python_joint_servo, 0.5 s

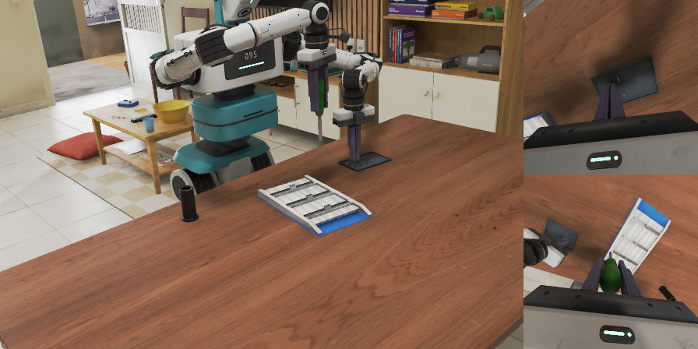R joints 109 8 -86 84 -72 98 -114, 423 19 261, 1 0 -100, 21 -98 0, 35. L joints 54 54 -65 123 70 -97 42, 370 226 28, 1 0 -100, 35 94 0, 2. Torso joints 301. Base. Camera 1553 -1097 722, -73 57 -39, 64 77 -7
right.servo_j([1.906, 0.147, -1.495, 1.474, -1.256, 1.717, -1.987])
right.gripper.move(0.035)
left.servo_j([0.946, 0.948, -1.126, 2.142, 1.226, -1.686, 0.737])
left.gripper.move(0.002)
torso.move(0.301)
base.move(0.000, 0.000, 0.000)

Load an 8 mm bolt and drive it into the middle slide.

right.servo_j([1.877, 0.004, -1.540, 1.368, -1.284, 1.656, -1.970])
right.gripper.move(0.000)
left.servo_j([0.908, 1.048, -0.960, 2.182, 1.393, -1.558, 1.004])
left.gripper.move(0.000)
